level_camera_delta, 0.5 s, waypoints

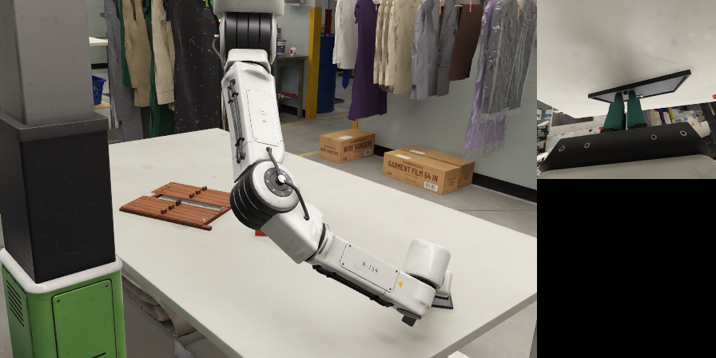R 360 622 1109, 26 67 70, -93 -1 36, 10. Base. Camera 644, 1 32 95, 100 -3 0

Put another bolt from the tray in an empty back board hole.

R500500499500500500491 B500500500
